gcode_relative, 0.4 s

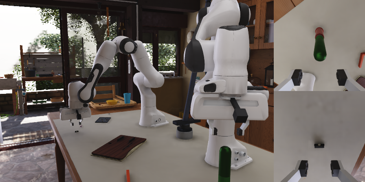R 581 -413 61, 0 -1 -100, 100 1 0, 38. L 367 681 285, 1 0 -100, 87 -50 1, 58. Camera 863 1145 487, -42 -90 -14, -90 43 -1

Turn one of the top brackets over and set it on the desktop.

T1 G91 G1 X-0.9 Y0.1 Z-25.2 A0.4 B0.2 C0.5 S38.0
T2 G91 G1 X-0.1 Y0.2 Z0.0
